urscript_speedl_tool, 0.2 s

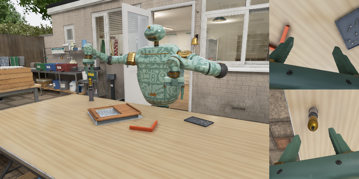R -411 157 1680, -1 100 0, -42 0 -91, 62. L 227 260 1080, 0 100 0, 100 0 -8, 86. Base. Camera 1182, 0 19 98, 100 2 0

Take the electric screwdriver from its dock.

speedl(in_tool([0.003, -0.003, 0.044, 0.00, 0.00, -0.04]), a=5) # right
rq_move(105) # right
speedl(in_tool([0.000, 0.000, 0.000, 0.00, 0.00, 0.00]), a=5) # left
rq_move(56) # left
set_base([0.000, 0.000, 0.00])
